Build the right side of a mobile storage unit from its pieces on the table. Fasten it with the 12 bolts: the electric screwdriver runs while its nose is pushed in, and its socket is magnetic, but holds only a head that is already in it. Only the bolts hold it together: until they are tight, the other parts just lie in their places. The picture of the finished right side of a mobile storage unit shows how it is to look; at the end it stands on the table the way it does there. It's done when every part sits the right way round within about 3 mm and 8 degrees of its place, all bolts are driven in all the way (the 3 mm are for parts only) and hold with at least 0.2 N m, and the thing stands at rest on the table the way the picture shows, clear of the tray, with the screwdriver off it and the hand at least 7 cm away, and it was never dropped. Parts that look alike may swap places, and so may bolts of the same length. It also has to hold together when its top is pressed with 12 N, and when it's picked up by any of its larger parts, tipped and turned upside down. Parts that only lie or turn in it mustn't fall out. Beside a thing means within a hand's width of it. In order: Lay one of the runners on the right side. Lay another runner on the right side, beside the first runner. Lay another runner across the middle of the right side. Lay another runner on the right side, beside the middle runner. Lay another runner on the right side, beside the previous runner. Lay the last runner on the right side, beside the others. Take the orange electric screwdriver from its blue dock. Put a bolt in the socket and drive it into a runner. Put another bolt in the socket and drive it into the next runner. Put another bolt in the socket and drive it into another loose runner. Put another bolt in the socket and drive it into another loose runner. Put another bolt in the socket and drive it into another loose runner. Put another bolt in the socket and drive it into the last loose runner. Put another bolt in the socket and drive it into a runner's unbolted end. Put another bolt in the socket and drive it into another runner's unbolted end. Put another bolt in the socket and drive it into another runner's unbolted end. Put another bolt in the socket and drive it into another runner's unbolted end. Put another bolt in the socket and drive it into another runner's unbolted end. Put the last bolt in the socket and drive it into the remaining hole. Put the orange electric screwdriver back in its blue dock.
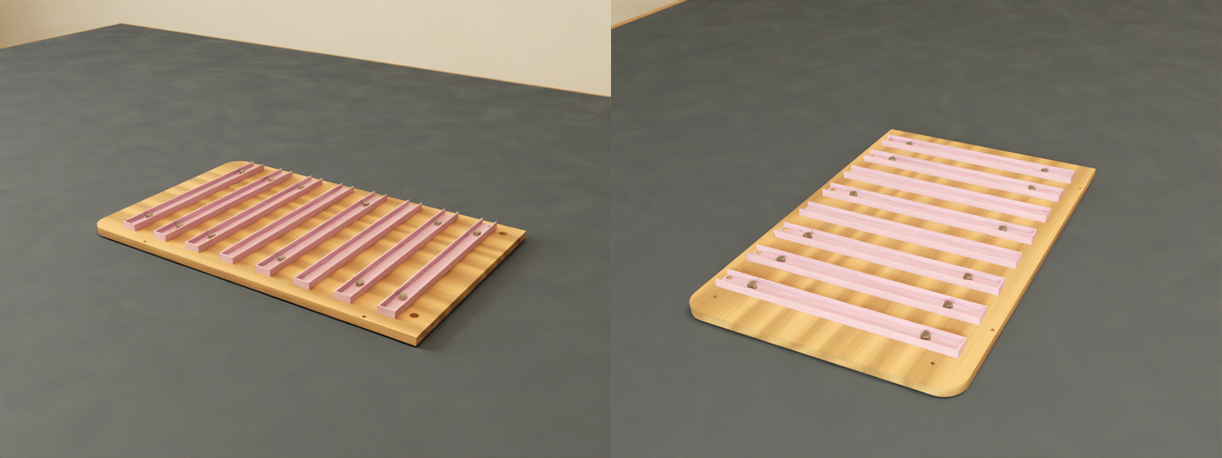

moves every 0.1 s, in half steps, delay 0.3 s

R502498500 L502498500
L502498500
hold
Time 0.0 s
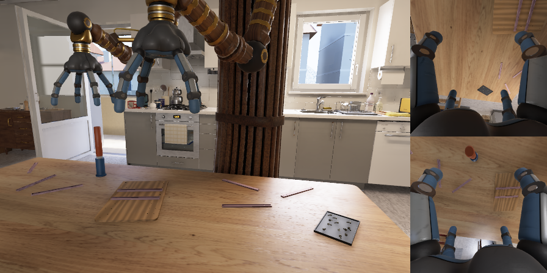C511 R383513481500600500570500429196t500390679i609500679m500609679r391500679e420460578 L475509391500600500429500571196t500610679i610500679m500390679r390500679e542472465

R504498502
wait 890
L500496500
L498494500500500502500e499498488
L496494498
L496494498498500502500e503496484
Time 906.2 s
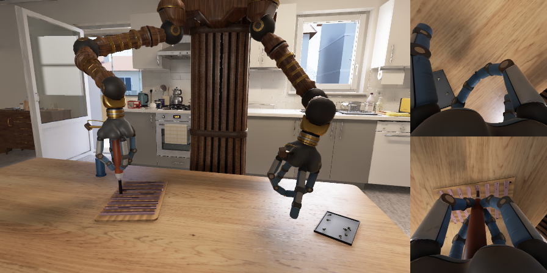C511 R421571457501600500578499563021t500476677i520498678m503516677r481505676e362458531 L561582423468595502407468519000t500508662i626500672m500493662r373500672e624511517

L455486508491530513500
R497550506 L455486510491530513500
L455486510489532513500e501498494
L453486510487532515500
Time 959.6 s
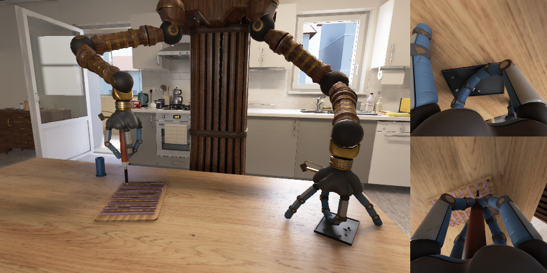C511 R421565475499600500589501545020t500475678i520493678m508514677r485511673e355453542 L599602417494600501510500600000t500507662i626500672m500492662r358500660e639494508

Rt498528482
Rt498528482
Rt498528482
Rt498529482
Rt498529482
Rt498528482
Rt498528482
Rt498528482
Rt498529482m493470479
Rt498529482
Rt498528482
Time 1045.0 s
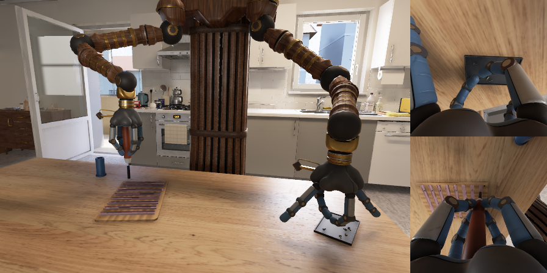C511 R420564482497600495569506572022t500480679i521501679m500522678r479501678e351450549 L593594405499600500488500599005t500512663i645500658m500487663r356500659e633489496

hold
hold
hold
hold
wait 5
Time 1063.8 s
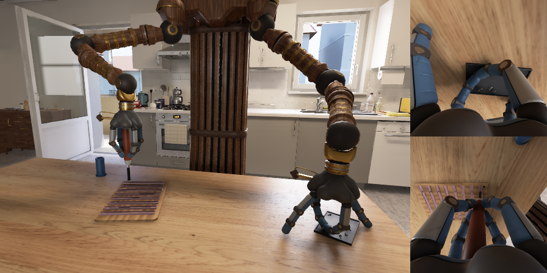C511 R419567483497600495569506572022t500480679i521501679m500522678r479501678e352451548 L590601405495600499484500599000t500507662i626500672m500492662r359500662e629493497

R502502502
hold
hold
R502500502
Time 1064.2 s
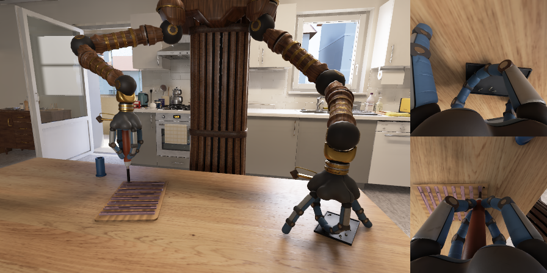C511 R419568483497600495569506572022t500480679i521501678m500522678r479501678e352451549 L590601405495600499484500599000t500507662i626500672m500492662r359500662e629493497

hold
R502502500
R500502500
R496500500t500529481
R496500502
R498502504
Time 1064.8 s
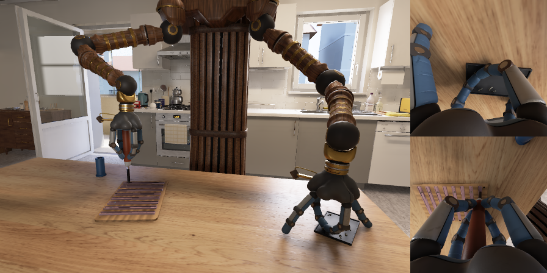C511 R419568483497600495569506572022t500480678i521501678m500522678r479501678e352451548 L590601405495600499484500599000t500507662i626500672m500492662r359500662e629493497

R499502506
R501502506r539500471
R503502506
R504502504
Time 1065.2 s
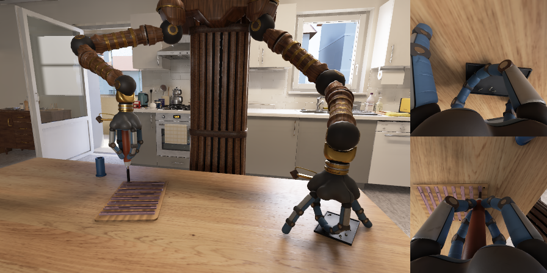C511 R419568483497600495569506572022t500480679i521501678m499522678r479501678e351451549 L590601405495600499484500599000t500507662i626500672m500492662r359500662e629493497

R502502500
R500502498
R498502498
R496502500
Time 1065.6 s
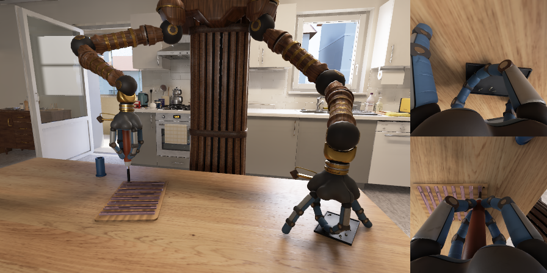C511 R419568483497600495569506572022t500480679i521501678m500522678r479501678e352452549 L590601405495600499484500599000t500507662i626500672m500492662r359500662e629493497

Rm500460470
R500502502
hold
R500504504
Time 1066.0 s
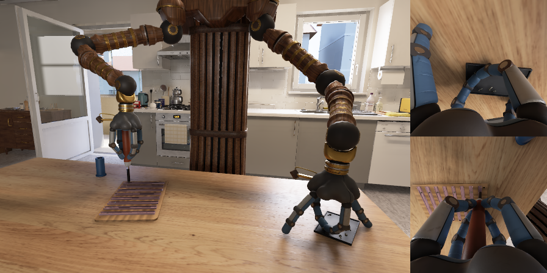C511 R419568483497600495569505572022t500480679i521501678m500522678r479501678e352451548 L590601405495600499484500599000t500507662i626500672m500492662r359500662e629493497

hold
hold
hold
hold
hold
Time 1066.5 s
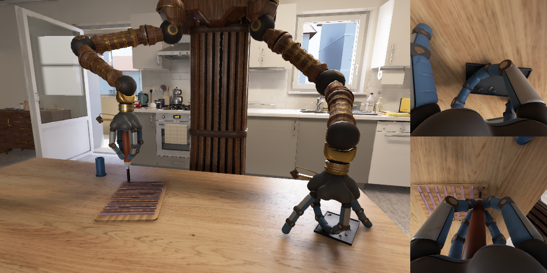C511 R419568483497600495569506572022t500480679i521501678m500522678r479501678e352452549 L590601405495600499484500599000t500507662i626500672m500492662r359500662e629493497

hold
hold
hold
R502498502
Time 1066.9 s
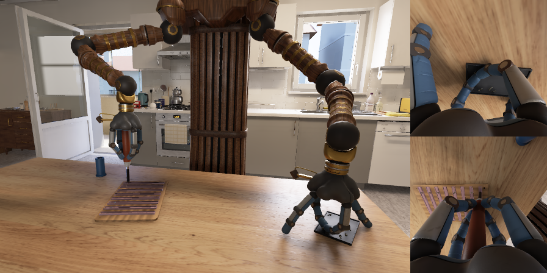C511 R419568483497600495569506572022t500480679i521501678m500522678r479501678e352452549 L590601405495600499484500599000t500507662i626500672m500492662r359500662e629493497

R500492502
R502488504
R506484503
R506484503
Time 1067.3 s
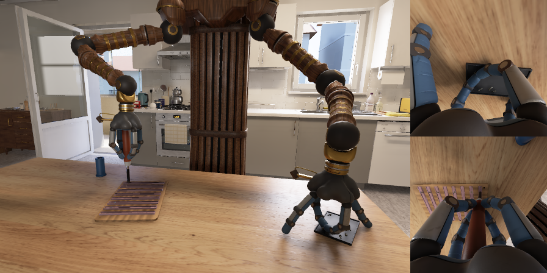C511 R419568483497600495569506572022t500480679i521501678m500522678r479501678e352451549 L590601405495600499484500599000t500507662i626500672m500492662r359500662e629493497

R504490500
hold
hold
R500498502
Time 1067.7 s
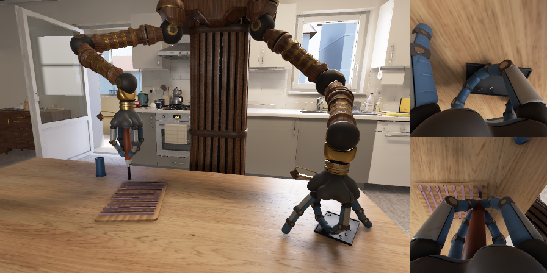C511 R420566483497600495569506572022t500480679i521501678m500522678r479501678e351450549 L590601405495600499484500599000t500507662i626500672m500492662r359500662e629493497

Rr539499471
hold
hold
hold
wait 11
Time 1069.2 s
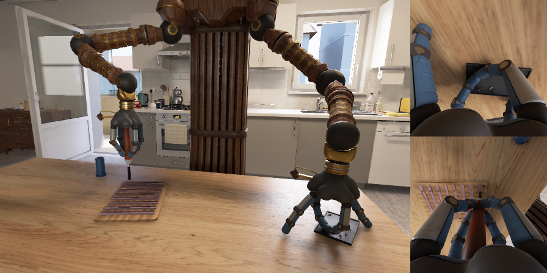C511 R420566483497600495569506572022t500480679i521501678m500522678r479501678e351450549 L590601405495600499484500599000t500507662i626500672m500492662r359500662e629493497

hold
hold
hold
Lm499503498
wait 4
Lm500503498
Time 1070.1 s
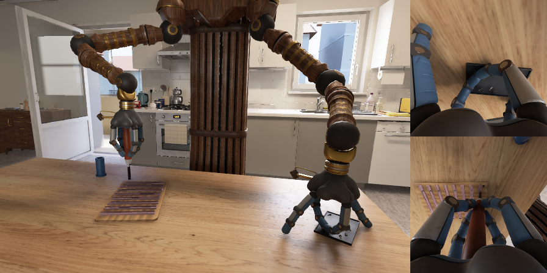C511 R420566483497600495569506572022t500480679i521501678m500522678r479501678e351450549 L590601405495600499484500599000t500507662i626500672m500492662r359500662e629493497

hold
hold
hold
hold
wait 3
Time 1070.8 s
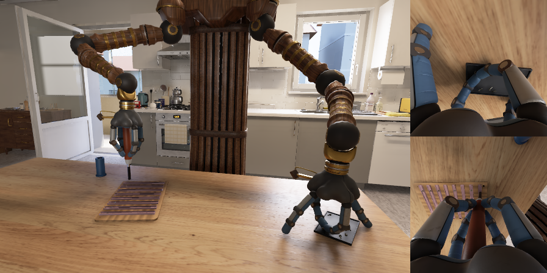C511 R420566483497600495569506572022t500480679i521501678m500522678r479501678e351450549 L590601405495600499484500599000t500507662i626500672m500492662r359500662e629493497

hold
hold
hold
hold
hold
hold
hold
hold
Lm501503498
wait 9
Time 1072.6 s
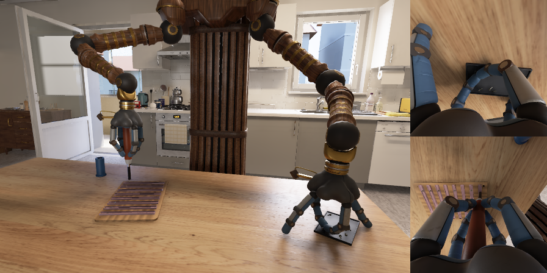C511 R420566483497600495569506572022t500480679i521501678m500522678r479501678e351450549 L590601405495600499484500599000t500507662i626500672m500492662r359500662e629493497

hold
hold
hold
hold
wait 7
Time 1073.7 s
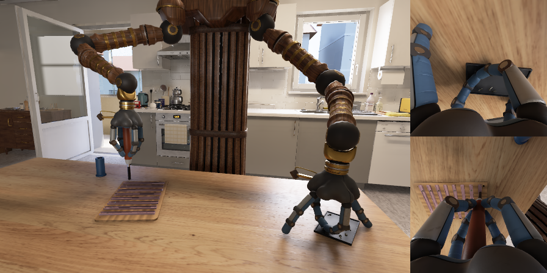C511 R420566483497600495569506572022t500480679i521501678m500522678r479501678e351450549 L590601405495600499484500599000t500507662i626500672m500492662r359500662e629493497

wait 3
Rt499529481
Rt499529481
Rt499529481
Rt499529481
Rt499529481
Rt499529481
Rt499529481
Rt499529481
Rt499529481
Rt499529481
Rt499529481
Rt499529481
Rt499529481
Rt499529481
Rt499529481
Rt499529481
Rt499529481
Rt499529481
Rt499529481
Rt499529481
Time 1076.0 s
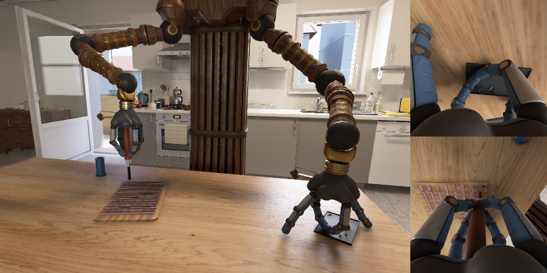C511 R420566483497600495569506572022t500480679i521501678m500522678r479501678e351450549 L590601405495600499484500599000t500507662i626500672m500492662r359500662e629493497

Rt499529481
Rt499529481
Rt499529481
Rt499529481
Rt499529481
Rt499529481
Rt499529481
Rt499529481
Rt499529481
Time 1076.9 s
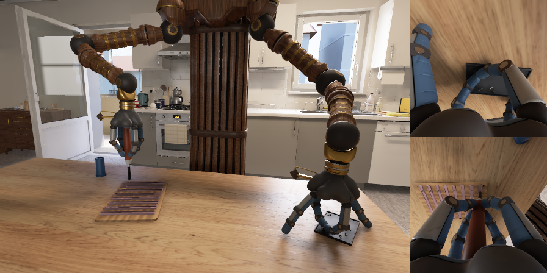C511 R420566483497600495569506572022t500480679i521501678m500522678r479501678e351450549 L590601405495600499484500599000t500507662i626500672m500492662r359500662e629493497

Rt499529481
Rt499529481
Rt499529481
Rt499529481
Rt499529481
R500500500t499529481
R498504500t499529481
R498506500t499529481
R496508500t499529481
R498508500t499529481
Rt499529481
R500500500t499529481
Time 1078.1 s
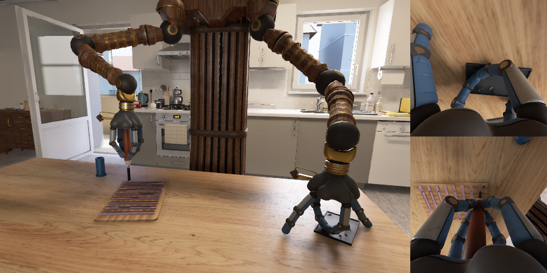C511 R419568483497600495569506572022t500480679i521501678m500522678r479501678e352451548 L590601405495600499484500599000t500507662i626500672m500492662r359500662e629493497

Rt499529481
R500498502t499529481
Rt499529481
Rt499529481
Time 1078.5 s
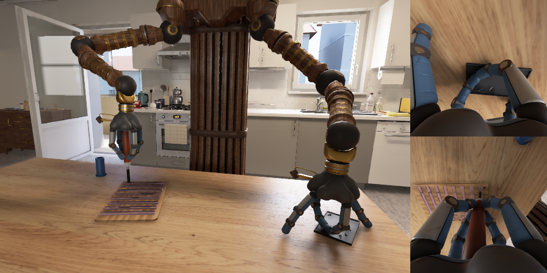C511 R419569482497600495569506572022t500480679i521501678m500522678r479501678e352452548 L590601405495600499484500599000t500507662i626500672m500492662r359500662e629493497

R498498500t499529481r539500470
R500498500t499529481
R502496500t499529481
R504496502t499529481
Rt499529481
R502498504t499529481
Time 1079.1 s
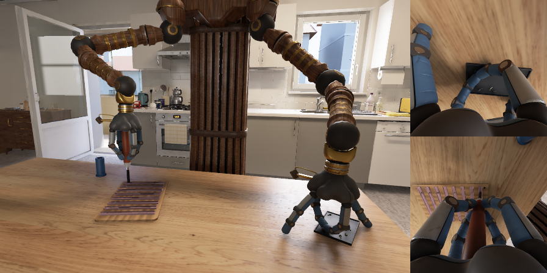C511 R419569482497600495569505572022t500480679i521501679m500522678r479501678e352452548 L590601405495600499484500599000t500507662i626500672m500492662r359500662e629493497

R499498506t499529481
R497498506t499529481
R496496502t499529481
R496496498t499529481
